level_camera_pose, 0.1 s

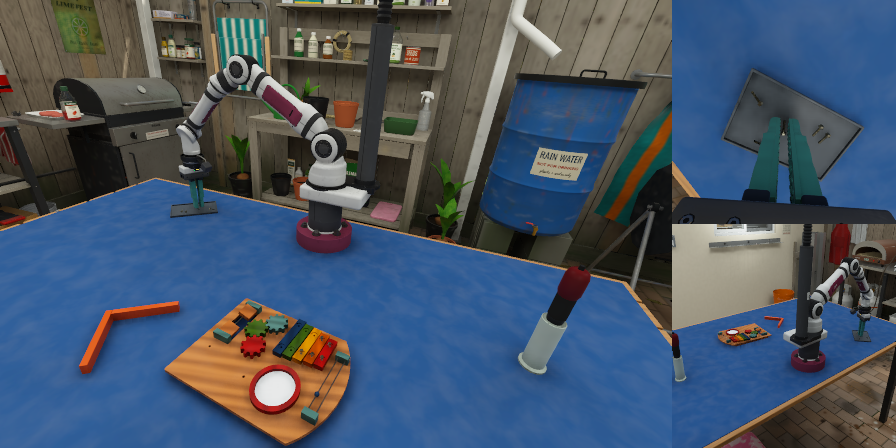R -446 459 985, -1 100 0, -70 -1 -71, 8. Camera 485, 3 46 89, 100 -7 0
R389615496499600500430499429008

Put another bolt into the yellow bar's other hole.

R388617496499600500430499429009
